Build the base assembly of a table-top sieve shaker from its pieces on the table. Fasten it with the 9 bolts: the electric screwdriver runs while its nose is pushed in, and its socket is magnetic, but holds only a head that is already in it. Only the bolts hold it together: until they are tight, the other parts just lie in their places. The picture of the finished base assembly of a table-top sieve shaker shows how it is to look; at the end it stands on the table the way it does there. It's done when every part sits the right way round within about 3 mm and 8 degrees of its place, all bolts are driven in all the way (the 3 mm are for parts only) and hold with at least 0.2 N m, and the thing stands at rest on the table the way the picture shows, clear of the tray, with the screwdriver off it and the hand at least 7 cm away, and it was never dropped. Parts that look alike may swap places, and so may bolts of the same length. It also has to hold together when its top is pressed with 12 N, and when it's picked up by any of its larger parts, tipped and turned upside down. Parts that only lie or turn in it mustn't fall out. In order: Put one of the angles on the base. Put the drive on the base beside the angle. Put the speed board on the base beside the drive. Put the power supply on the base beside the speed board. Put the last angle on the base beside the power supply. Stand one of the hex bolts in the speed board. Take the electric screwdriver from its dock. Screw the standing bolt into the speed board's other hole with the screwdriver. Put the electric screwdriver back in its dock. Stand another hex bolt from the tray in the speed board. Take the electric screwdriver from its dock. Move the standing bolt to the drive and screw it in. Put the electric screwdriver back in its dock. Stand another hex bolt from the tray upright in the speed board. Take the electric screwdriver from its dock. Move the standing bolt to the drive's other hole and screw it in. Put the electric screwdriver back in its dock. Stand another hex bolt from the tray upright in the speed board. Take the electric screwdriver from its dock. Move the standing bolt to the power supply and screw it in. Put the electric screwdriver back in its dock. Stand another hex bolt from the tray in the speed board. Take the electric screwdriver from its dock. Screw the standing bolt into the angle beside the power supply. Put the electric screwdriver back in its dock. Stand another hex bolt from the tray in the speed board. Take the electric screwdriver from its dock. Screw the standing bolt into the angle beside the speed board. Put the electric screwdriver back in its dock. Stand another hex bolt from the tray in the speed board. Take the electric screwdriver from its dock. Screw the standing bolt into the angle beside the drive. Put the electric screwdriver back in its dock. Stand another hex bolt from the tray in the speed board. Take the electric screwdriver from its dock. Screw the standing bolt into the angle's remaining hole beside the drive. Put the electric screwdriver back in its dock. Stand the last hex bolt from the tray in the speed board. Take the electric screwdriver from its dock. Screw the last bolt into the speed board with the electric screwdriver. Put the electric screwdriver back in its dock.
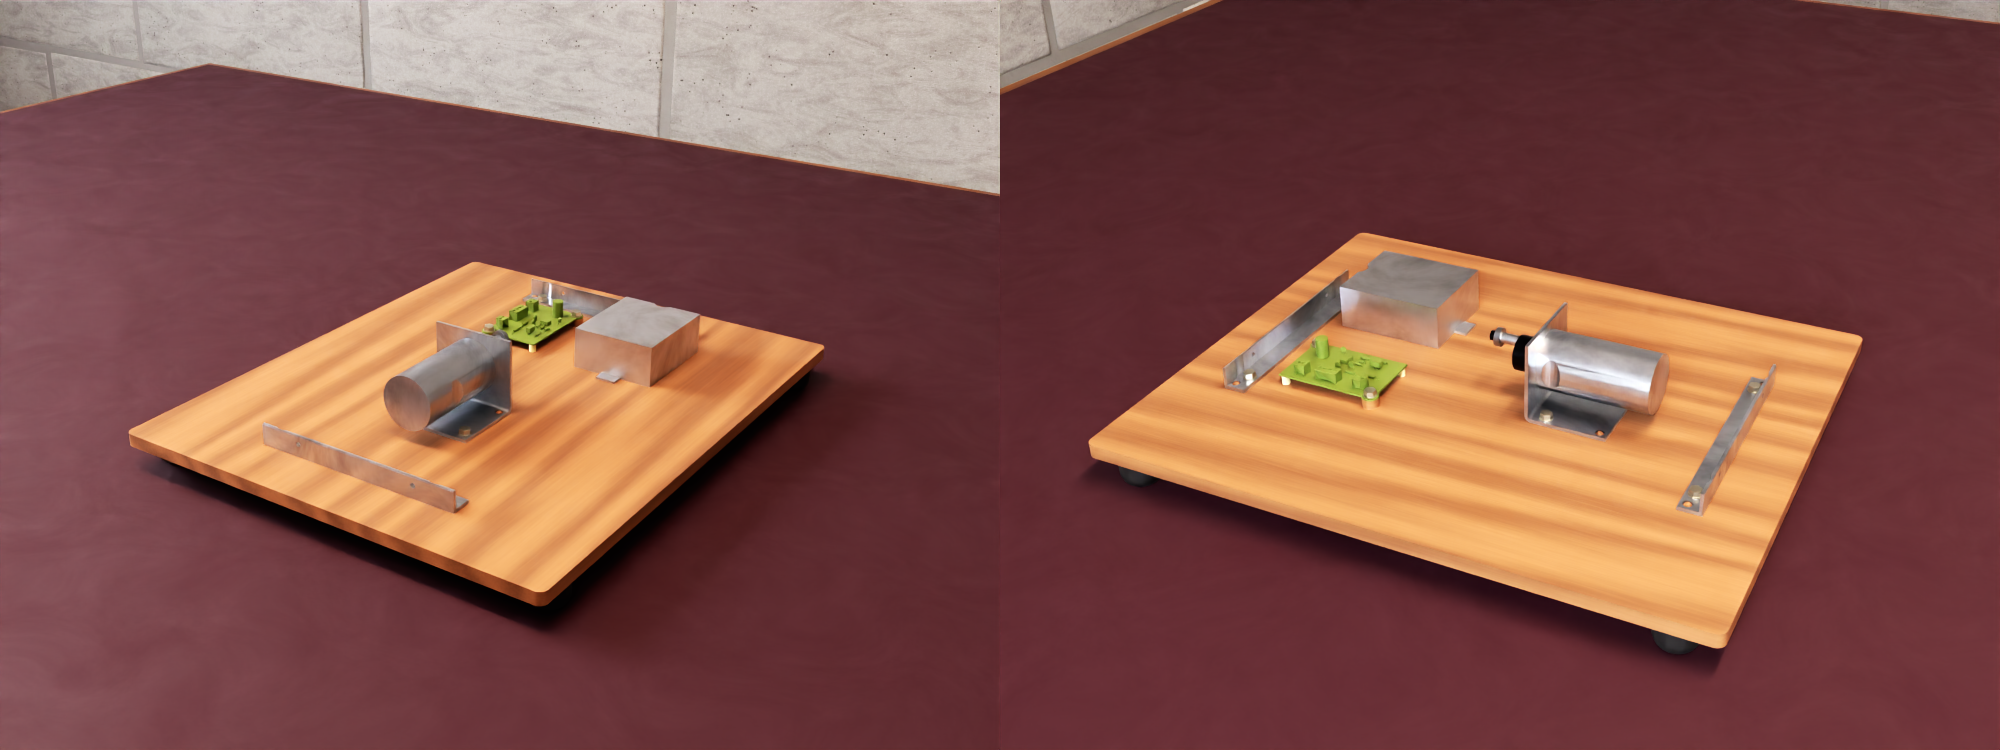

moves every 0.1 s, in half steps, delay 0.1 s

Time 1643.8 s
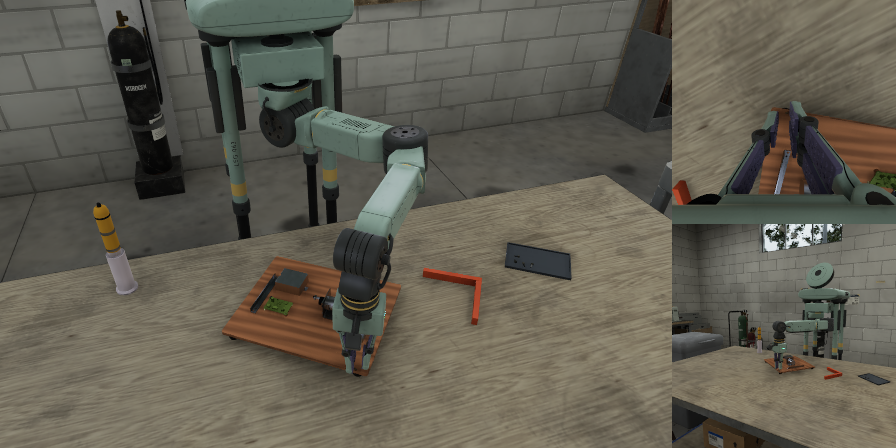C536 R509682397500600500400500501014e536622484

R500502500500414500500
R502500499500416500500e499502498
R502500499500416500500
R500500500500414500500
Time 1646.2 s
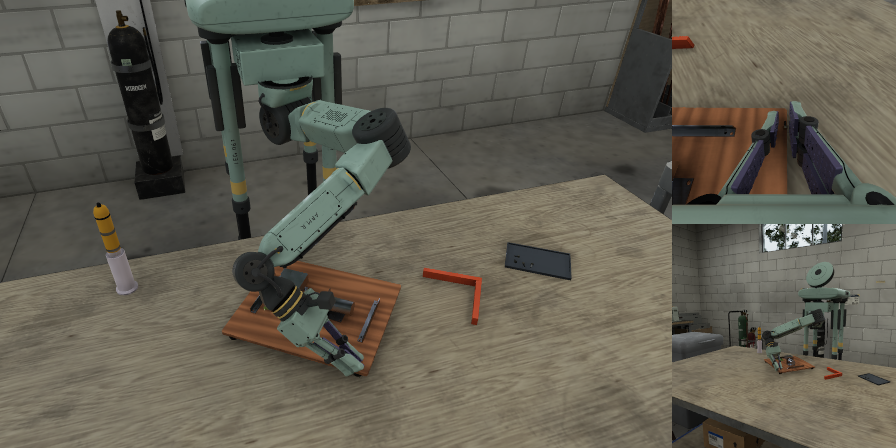C536 R505685399575561473466500406014e520610471

R495506503488500467500
R495506503490500471500
R497504502493500479500
R497502499496500484500
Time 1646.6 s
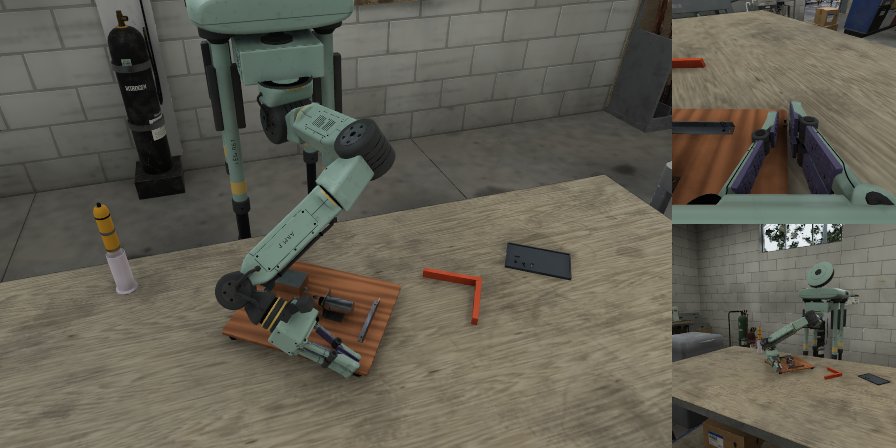C536 R504686399585542468465500406014e513613466

R500500500497500490500
hold
hold
hold
hold
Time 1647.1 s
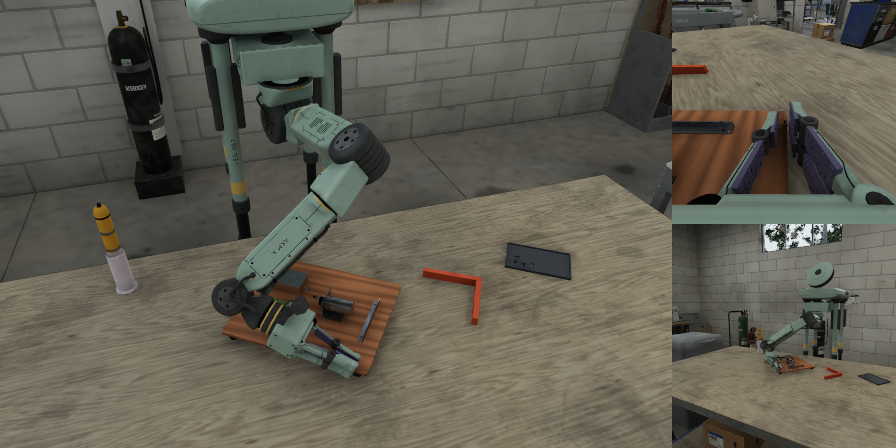C536 R504686399587537468465500406014e511614465

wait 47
R499500498
R499500498502500499500
hold
hold
R502502499500500500486
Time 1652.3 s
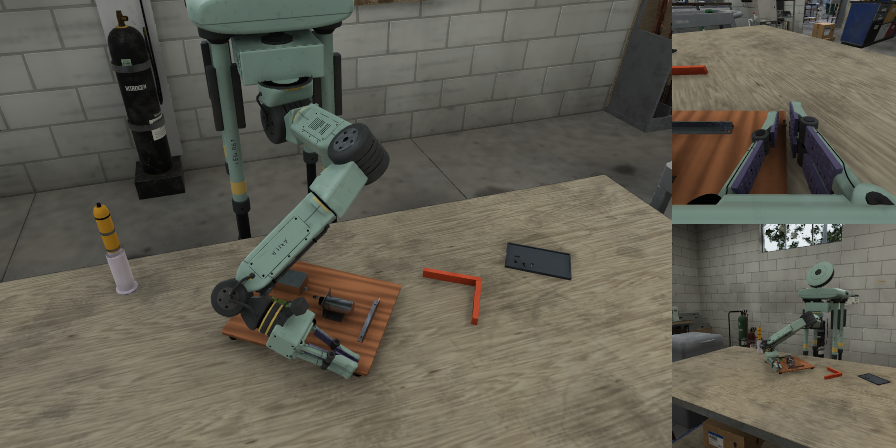C536 R504686399587537468465501406014e511614465

hold
R500500500
hold
hold
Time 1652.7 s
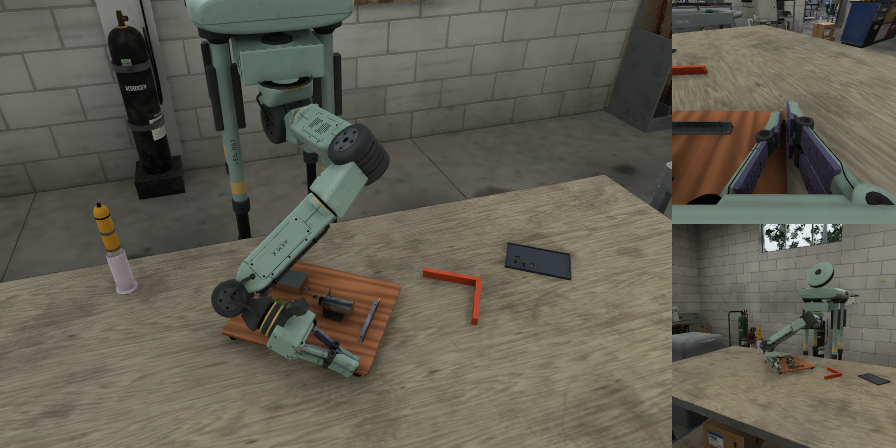C536 R504687399587537468465501406006e511614465

hold
hold
hold
hold
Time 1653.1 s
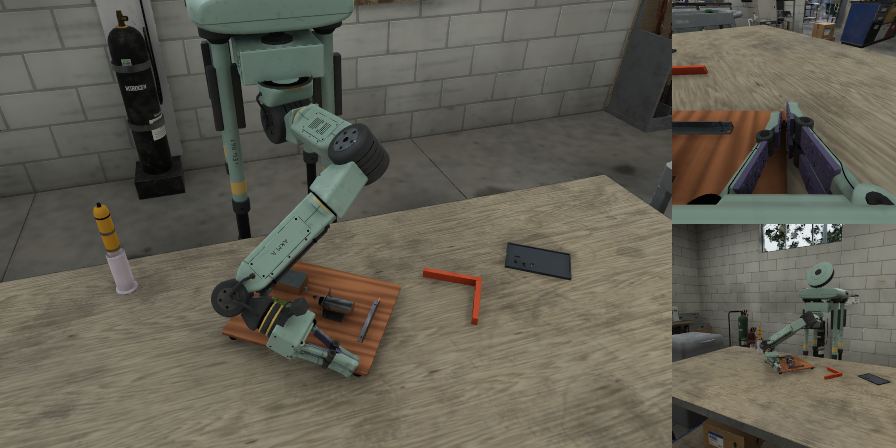C536 R504687399587537468465501406006e511614465

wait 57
R500498500
R500494500
R500490500
R500484500
R498476501502500503500
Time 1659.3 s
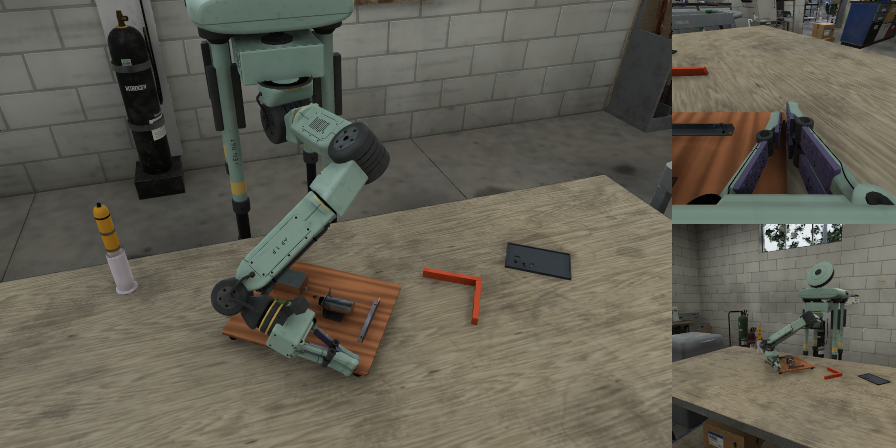C536 R504685399587537468465501406006e511613465

R498470504502500508500
R494464506505500518500
R491458512511500528500
R482458522516500541500
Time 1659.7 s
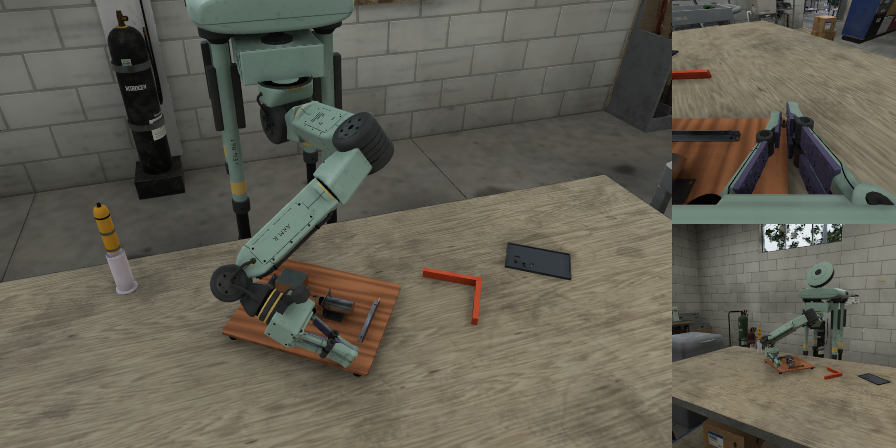C536 R503678400583547469465501406006e516606470

R472466532521502553500
R460476543523502561500
R451488551524500562500
R446498558525500564500
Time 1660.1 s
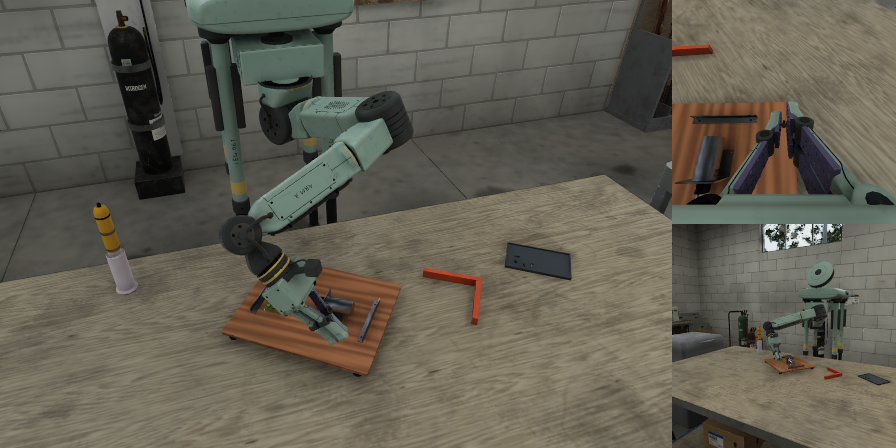C536 R495671409553582480463501407006e528603481

R444502559527502563500
R444504559526502561500
R441506561525500560500
R446514558522500552500
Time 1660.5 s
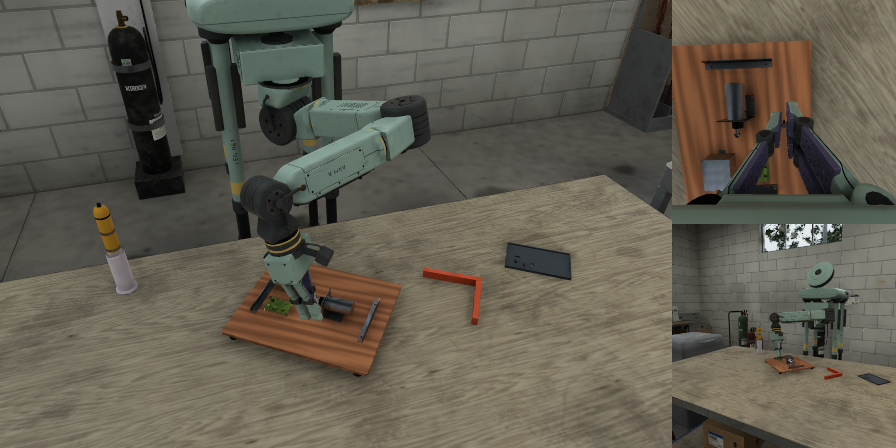C536 R484671421516598495462501408006e539612489

R455524551519502542500
R467532535512500530500
R476538523507500517500
R489534513504500507500
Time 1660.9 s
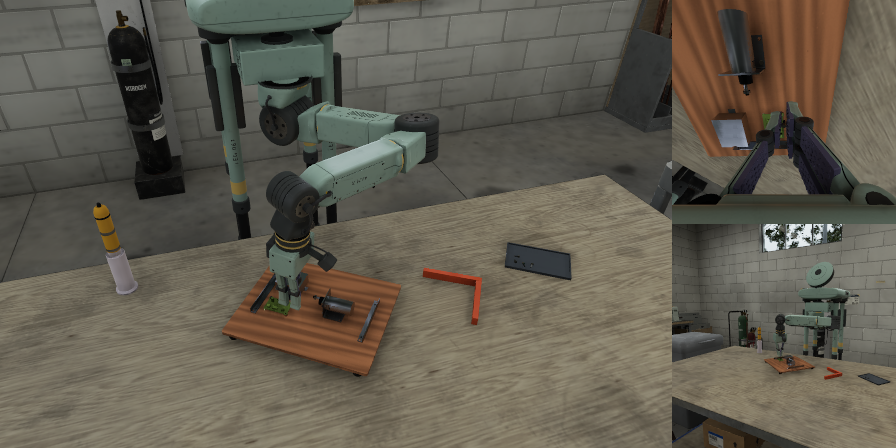C536 R476676431489599506461502408006e544622493

R496524505
R500512500
R500506500
hold
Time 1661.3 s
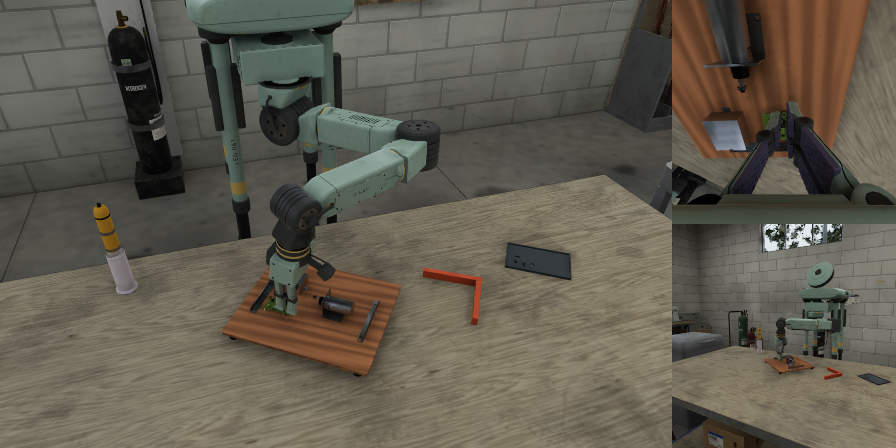C536 R475681432487599508460502408006e544624493

hold
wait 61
R500502500
R498508501
R499510503502500499500
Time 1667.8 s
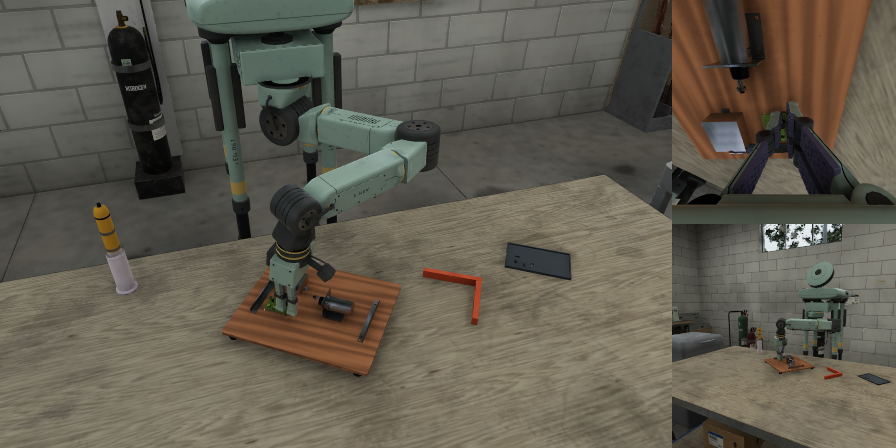C536 R475682432487599508461502408006e544624493

R500510500
hold
hold
R500500500
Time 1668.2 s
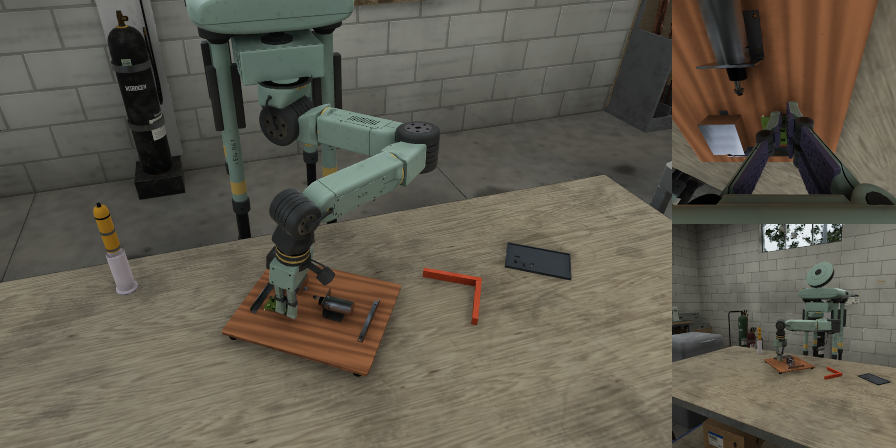C536 R475683432488599508461503408006e544625493

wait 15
R502502499498500501500
hold
hold
hold
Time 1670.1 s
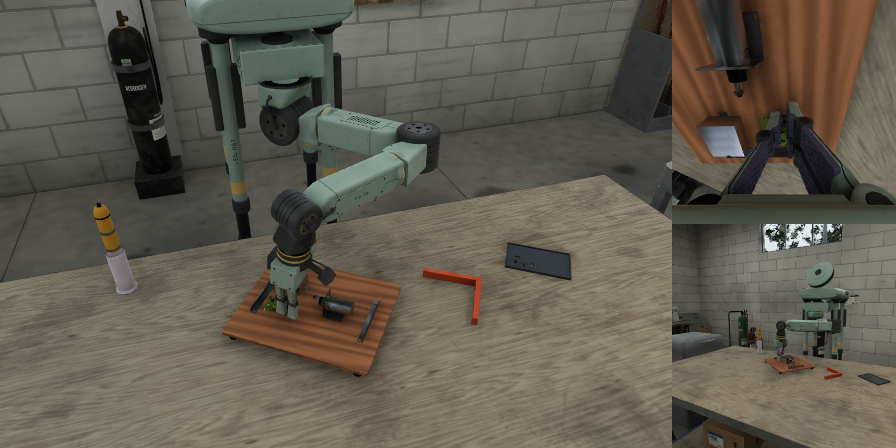C536 R475683432487599508461502408006e544625493

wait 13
R500502500
R500506500
R500508500
R500506500
hold
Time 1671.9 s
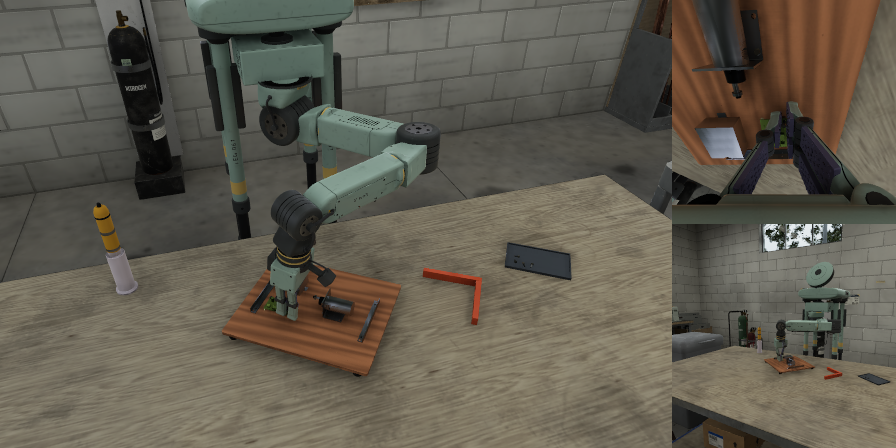C536 R475684432487599508461502408006e544626493

hold
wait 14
R500504500
R500506500
R500506500
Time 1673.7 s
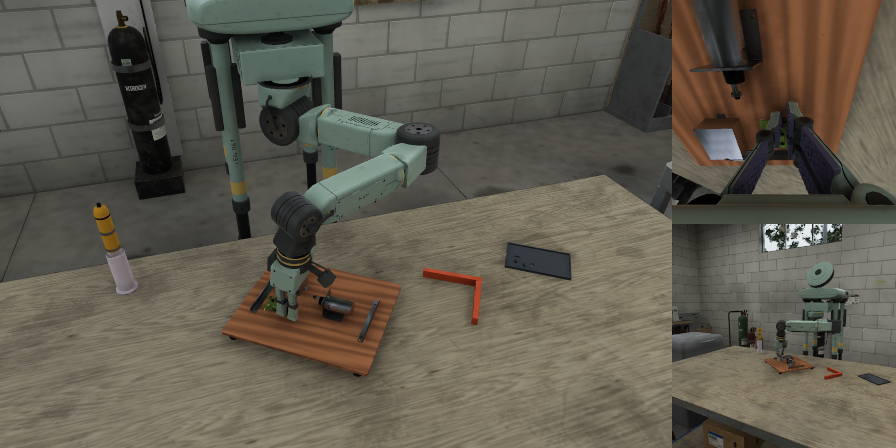C536 R475685432487599508461502408006e544626493

R500504500
hold
hold
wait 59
R500502500500500500514
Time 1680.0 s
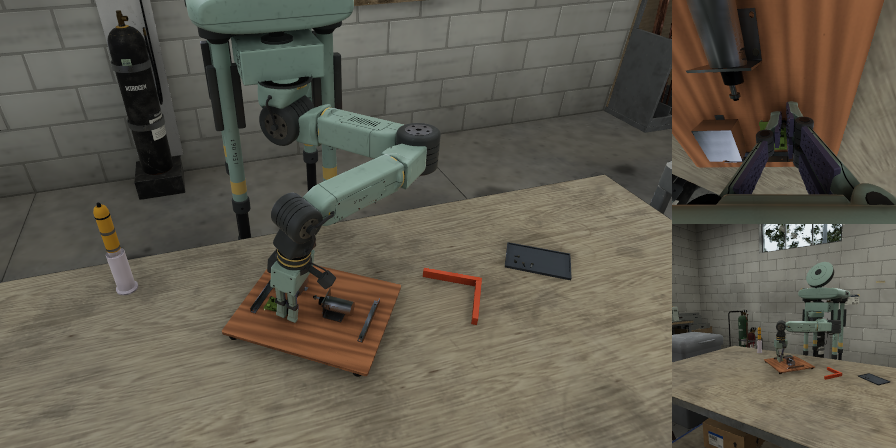C536 R475685432487599508460502408006e544626493

R500502500500500500505
hold
R501504502
hold
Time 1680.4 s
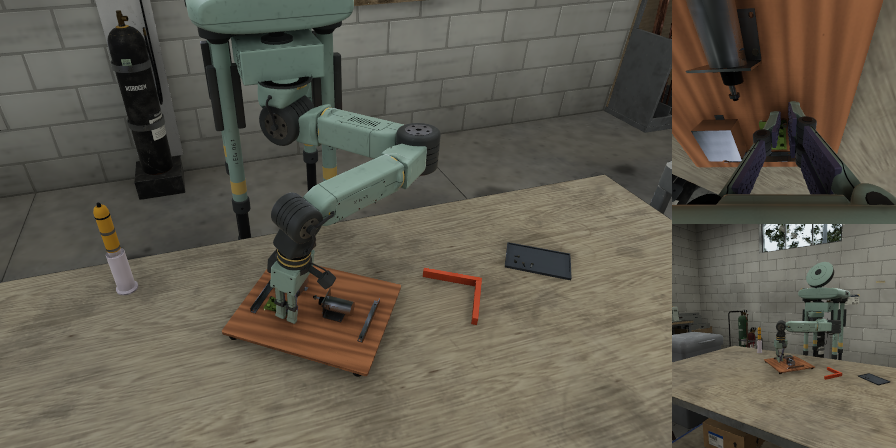C536 R475685432487599507461502408010e544626493

R501500502
R501496502
R503492501
R502488499
